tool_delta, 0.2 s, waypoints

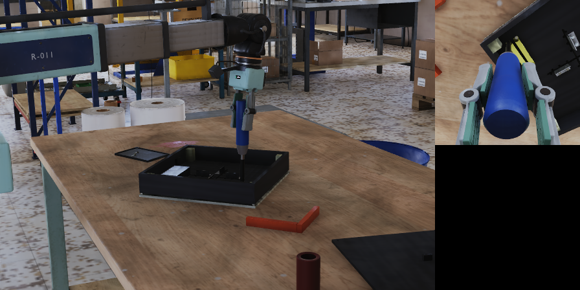R 49 382 1708, -13 99 -10, -60 0 80, 31. Base. Camera 583, -1 25 97, 100 2 0

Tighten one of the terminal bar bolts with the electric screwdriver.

R498498498501500500490 B500501500
